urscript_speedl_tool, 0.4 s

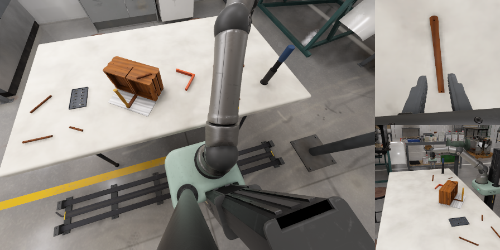R 273 465 723, 0 100 -1, 1 1 100, 29. Base. Camera 630, 0 91 40, 100 0 0

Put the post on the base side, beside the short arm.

speedl(in_tool([-0.134, 0.002, 0.149, -0.02, 0.00, -0.02]), a=5)
rq_move(188)
set_base([0.000, 0.000, 0.000])
